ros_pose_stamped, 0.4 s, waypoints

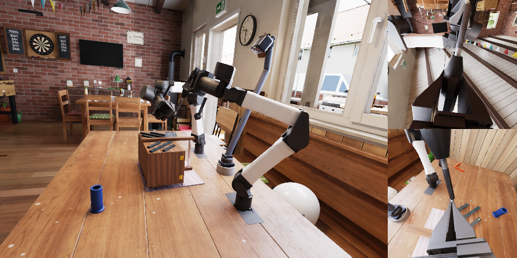R 303 18 325, -24 86 -45, 88 39 27, 1. L 258 51 439, 35 -92 18, 88 39 26, 34. Camera 474 923 483, -28 -93 -24, -96 27 7
right_pose: {position: {x: 0.3029, y: 0.0182, z: 0.3248}, orientation: {x: -0.403, y: -0.750, z: -0.378, w: 0.363}}
right_gripper: {position: 0.0014}
left_pose: {position: {x: 0.2576, y: 0.0513, z: 0.4391}, orientation: {x: 0.432, y: 0.475, z: -0.346, w: 0.684}}
left_gripper: {position: 0.0342}

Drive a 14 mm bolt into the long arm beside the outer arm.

right_pose: {position: {x: 0.3042, y: 0.0188, z: 0.3253}, orientation: {x: -0.418, y: -0.742, z: -0.370, w: 0.371}}
right_gripper: {position: 0.0006}
left_pose: {position: {x: 0.2575, y: 0.0514, z: 0.4391}, orientation: {x: 0.432, y: 0.475, z: -0.346, w: 0.685}}
left_gripper: {position: 0.0227}
